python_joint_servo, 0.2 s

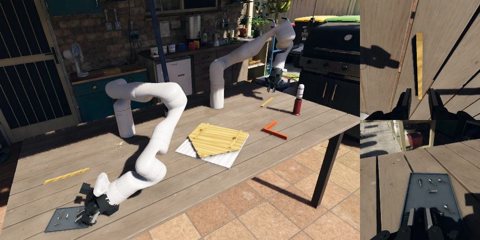R joints 20 84 62 69 -9 59 -100, 568 -631 26, -31 -78 -54, -93 36 0, 14. L joints -40 62 71 96 -54 94 17, 212 691 90, 13 -40 -91, 95 31 0, 26. Camera 1196 -535 641, -80 39 -46, 47 88 -7
right.servo_j([0.354, 1.464, 1.082, 1.212, -0.153, 1.029, -1.739])
right.gripper.move(0.014)
left.servo_j([-0.692, 1.074, 1.237, 1.681, -0.950, 1.645, 0.299])
left.gripper.move(0.026)

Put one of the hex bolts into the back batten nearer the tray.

right.gripper.move(0.004)
